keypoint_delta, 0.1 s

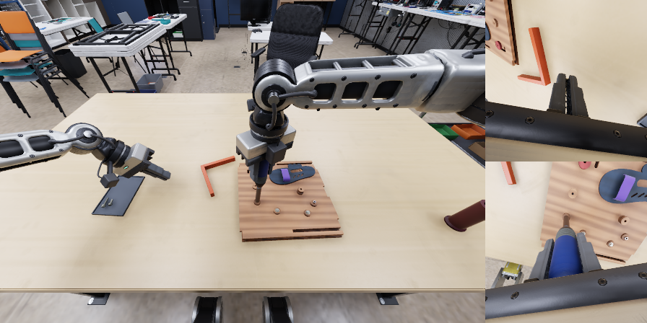R 45 322 266, -1 100 2, 86 0 50, 32. L -238 416 330, 58 80 13, -81 58 5, 4. Base. Head 0 47. Camera 1248, 0 73 68, 100 0 0

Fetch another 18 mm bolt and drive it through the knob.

R500505501509499505491499495 L511505497520485506511489500 B500500500
